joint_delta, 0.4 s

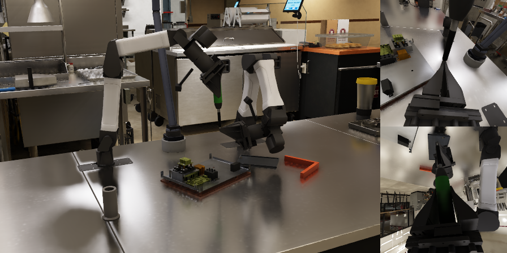R joints 69 7 73 56 91 0, 214 93 1020, 26 64 -73, -93 37 -1, 30. L joints 6 16 134 72 17 46, 221 110 886, -30 -93 -22, -95 31 -2, 1. Camera 1538 -589 1307, -89 38 -26, 40 92 -2

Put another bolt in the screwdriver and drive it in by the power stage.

R500503500500500500490 L500500500504495499507
